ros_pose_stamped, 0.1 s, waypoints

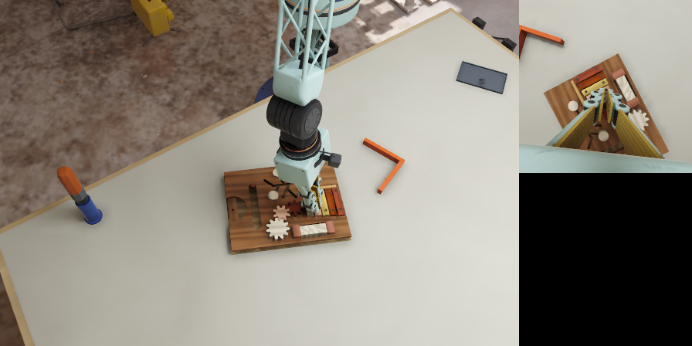R 669 -514 68, 14 14 -98, 49 -87 -5, 6. Base. Camera 1098 -937 1103, -47 29 -83, 54 84 -1
pose: {position: {x: 0.6687, y: -0.5143, z: 0.0684}, orientation: {x: -0.963, y: -0.251, z: -0.087, w: 0.047}}
gripper: {position: 0.0058}
base: {forward: 0.0000, left: 0.0000, turn_left: 0.000}

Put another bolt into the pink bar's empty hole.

pose: {position: {x: 0.6689, y: -0.5143, z: 0.0675}, orientation: {x: -0.963, y: -0.251, z: -0.088, w: 0.048}}
gripper: {position: 0.0000}
base: {forward: -0.0002, left: 0.0001, turn_left: 0.000}
